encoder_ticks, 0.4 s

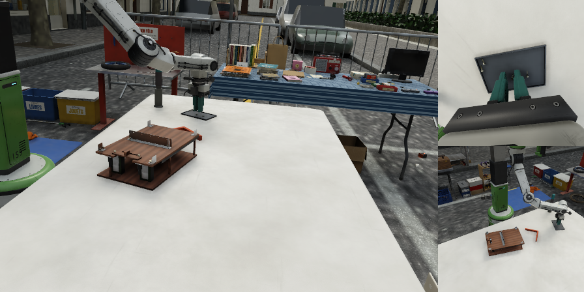R joints 12 42 -74 68 -138 81 -14, 763 272 794, 2 5 -100, 91 -41 0, 17. Torso joints 549. Base. Camera 1058 -1394 1266, -10 93 -36, 99 13 7
2183,2530,1201,2816,472,2964,1884,17,549,0,0,2048

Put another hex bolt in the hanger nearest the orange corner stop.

2259,2509,1171,2923,443,2949,1907,38,549,0,0,2048
